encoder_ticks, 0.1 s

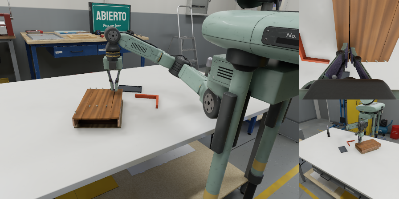R joints 22 92 -66 92 94 -115 -79, 707 193 100, -2 -2 -100, 49 87 -2, 6. Torso joints 513. Base. Camera -174 598 460, 75 -53 -40, -56 -83 5
2296,3098,1294,3094,3116,742,1148,6,513,0,0,2048

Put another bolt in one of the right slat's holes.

2316,3146,1266,3076,3159,771,1124,7,511,0,0,2048
